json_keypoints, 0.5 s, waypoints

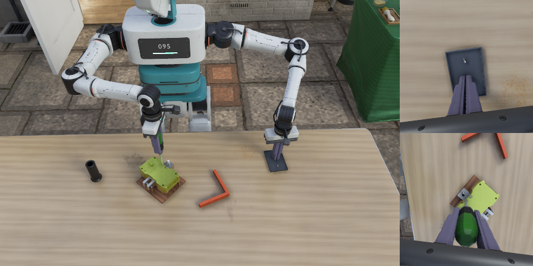R 472 -24 199, 0 0 -100, 99 -17 0, 32. L 392 466 18, 0 0 -100, 12 -99 0, 2. Base. Camera 1278 155 1173, -67 -2 -75, 1 100 -3
{"right": {"points": [471.7, -24.0, 319.3, 446.3, -19.3, 199.2, 497.8, -28.0, 199.4]}, "left": {"points": [391.6, 466.0, 138.3, 393.1, 455.2, 18.3, 390.4, 476.8, 18.3]}, "base": [0.0, 0.0, 0.000]}

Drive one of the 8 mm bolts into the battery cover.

{"right": {"points": [471.3, -24.3, 327.1, 461.6, -22.9, 207.1, 481.6, -26.2, 207.1]}, "left": {"points": [396.7, 431.3, 185.8, 399.9, 398.8, 69.9, 393.1, 417.3, 66.2]}, "base": [0.1, 0.1, 0.000]}
